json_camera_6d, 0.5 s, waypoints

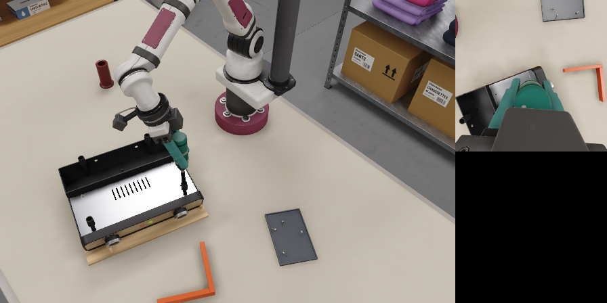R -101 10 988, 32 61 72, 1 76 -65, 35. Camera 970, 1 -65 -76
{"arm": {"position": [-0.101, 0.010, 0.988], "rotation": [0.949, -0.213, -0.233, 0.011, 0.761, -0.648], "gripper": 0.035}}

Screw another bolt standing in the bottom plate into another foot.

{"arm": {"position": [-0.102, 0.012, 0.991], "rotation": [0.949, -0.212, -0.233, 0.011, 0.761, -0.649], "gripper": 0.000}}
